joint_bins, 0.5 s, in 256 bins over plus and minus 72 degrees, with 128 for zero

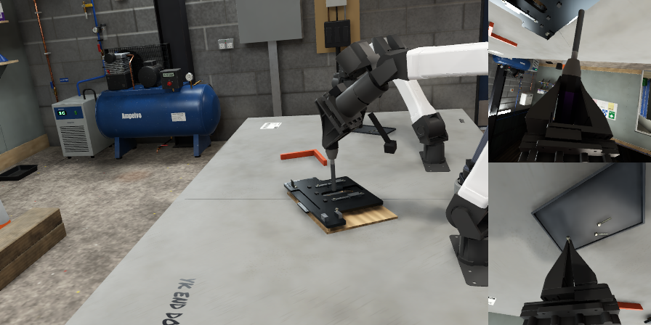R joints -53 39 74 67 90 -98, 288 -680 24, 0 0 -100, -70 72 0, 2. L joints 29 -22 117 34 90 1, 353 137 206, 69 -38 -61, 48 88 -1, 30. Camera 276 1222 540, 25 -91 -32, -97 -23 -10

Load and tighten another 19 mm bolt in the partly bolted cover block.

138 108 135 133 117 174 0 145 139 117 110 133 148 65
